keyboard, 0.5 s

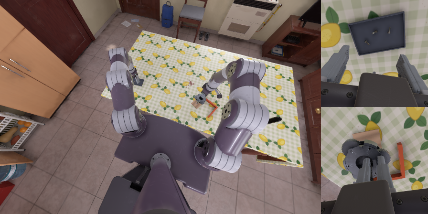R 344 758 401, -1 100 0, 76 1 65, 13. L -244 826 608, 0 100 0, 79 0 -61, 89. Base. Camera 892, 0 93 37, 100 0 0

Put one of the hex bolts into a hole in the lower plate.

R> d49 r16 s32 i8 e14 l3 z20 L> d6 f7 w1 q30
